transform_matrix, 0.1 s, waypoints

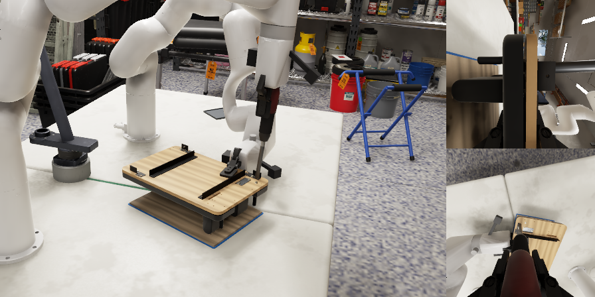R 524 -13 281, -3 -7 -100, -19 -98 7, 34. L 448 -18 83, -14 -99 -2, -1 -2 100, 24. Camera 670 -1010 610, -22 89 -40, 96 26 5
right matrix: 0.981 -0.194 -0.033 0.524 -0.195 -0.978 -0.067 -0.013 -0.019 0.072 -0.997 0.281; gripper: 0.034
left matrix: 0.990 -0.010 -0.140 0.448 -0.140 -0.018 -0.990 -0.018 0.007 1.000 -0.019 0.083; gripper: 0.024

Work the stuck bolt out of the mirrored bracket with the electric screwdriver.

right matrix: 0.982 -0.184 -0.027 0.524 -0.186 -0.980 -0.072 -0.013 -0.013 0.075 -0.997 0.281; gripper: 0.001
left matrix: 0.991 -0.011 -0.132 0.444 -0.132 -0.050 -0.990 -0.022 0.004 0.999 -0.051 0.077; gripper: 0.000
